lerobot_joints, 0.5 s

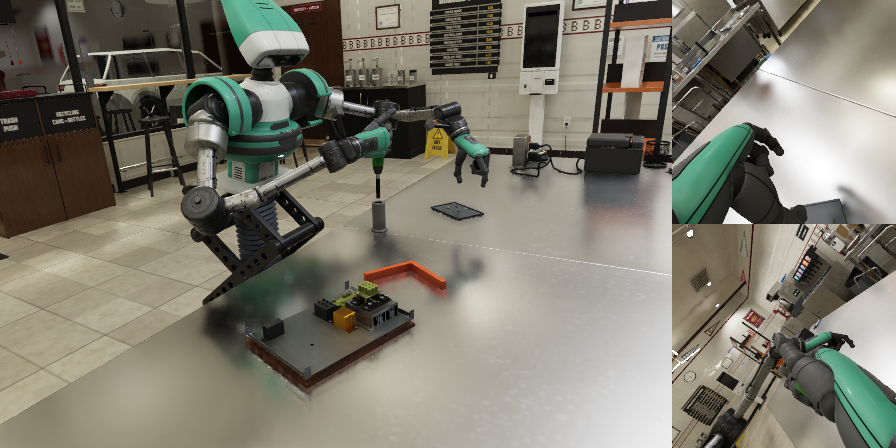R joints 34 40 -32 118 119 -36 31, 421 30 298, -44 89 9, 90 44 3, 0, tips 66 95 80, 22 47 78, 5 45 77, -12 43 76, -29 45 75. L joints 73 48 -62 88 63 -60 16, 635 208 120, 0 -2 -100, -94 34 -1, 45, tips 15 -6 122, 15 -87 123, 6 -44 74, -10 -41 66, -21 -39 60. Torso joints 209. Base. Camera 1034 -1159 484, -51 80 -32, 85 52 -6
{"right_j1.pos": 33.9, "right_j2.pos": 39.9, "right_j3.pos": -32.4, "right_j4.pos": 118.3, "right_j5.pos": 118.5, "right_j6.pos": -35.9, "right_j7.pos": 31.2, "right_grip.pos": 0, "right_thumb_x.pos": 65.8, "right_thumb_y.pos": 95.0, "right_thumb_z.pos": 80.0, "right_index_x.pos": 21.6, "right_index_y.pos": 46.9, "right_index_z.pos": 77.7, "right_middle_x.pos": 4.7, "right_middle_y.pos": 45.0, "right_middle_z.pos": 76.7, "right_ring_x.pos": -11.7, "right_ring_y.pos": 43.1, "right_ring_z.pos": 75.6, "right_little_x.pos": -28.8, "right_little_y.pos": 45.4, "right_little_z.pos": 75.5, "left_j1.pos": 73.3, "left_j2.pos": 48.5, "left_j3.pos": -61.8, "left_j4.pos": 88.1, "left_j5.pos": 63.4, "left_j6.pos": -60.3, "left_j7.pos": 16.5, "left_grip.pos": 46, "left_thumb_x.pos": 15.4, "left_thumb_y.pos": -5.6, "left_thumb_z.pos": 121.9, "left_index_x.pos": 15.2, "left_index_y.pos": -86.8, "left_index_z.pos": 123.1, "left_middle_x.pos": 6.1, "left_middle_y.pos": -43.5, "left_middle_z.pos": 74.1, "left_ring_x.pos": -9.8, "left_ring_y.pos": -40.7, "left_ring_z.pos": 65.6, "left_little_x.pos": -21.4, "left_little_y.pos": -38.7, "left_little_z.pos": 59.6, "t1.pos": 209.2, "forward.pos": 0.0, "left.pos": 0.0, "turn_left.pos": 0.0}

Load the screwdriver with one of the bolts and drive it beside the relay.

{"right_j1.pos": 33.2, "right_j2.pos": 44.0, "right_j3.pos": -25.8, "right_j4.pos": 108.2, "right_j5.pos": 122.1, "right_j6.pos": -37.7, "right_j7.pos": 34.5, "right_grip.pos": 0, "right_thumb_x.pos": 64.5, "right_thumb_y.pos": 95.2, "right_thumb_z.pos": 80.4, "right_index_x.pos": 21.9, "right_index_y.pos": 47.5, "right_index_z.pos": 74.2, "right_middle_x.pos": 4.7, "right_middle_y.pos": 45.4, "right_middle_z.pos": 72.0, "right_ring_x.pos": -11.7, "right_ring_y.pos": 43.2, "right_ring_z.pos": 72.5, "right_little_x.pos": -28.8, "right_little_y.pos": 44.8, "right_little_z.pos": 74.0, "left_j1.pos": 69.3, "left_j2.pos": 54.8, "left_j3.pos": -60.5, "left_j4.pos": 90.6, "left_j5.pos": 68.0, "left_j6.pos": -56.5, "left_j7.pos": 8.9, "left_grip.pos": 14, "left_thumb_x.pos": 16.9, "left_thumb_y.pos": -25.5, "left_thumb_z.pos": 106.0, "left_index_x.pos": 18.1, "left_index_y.pos": -64.1, "left_index_z.pos": 107.7, "left_middle_x.pos": 6.5, "left_middle_y.pos": -43.7, "left_middle_z.pos": 74.0, "left_ring_x.pos": -9.8, "left_ring_y.pos": -40.7, "left_ring_z.pos": 65.7, "left_little_x.pos": -21.4, "left_little_y.pos": -38.7, "left_little_z.pos": 59.7, "t1.pos": 209.3, "forward.pos": 0.0, "left.pos": -0.2, "turn_left.pos": 0.0}
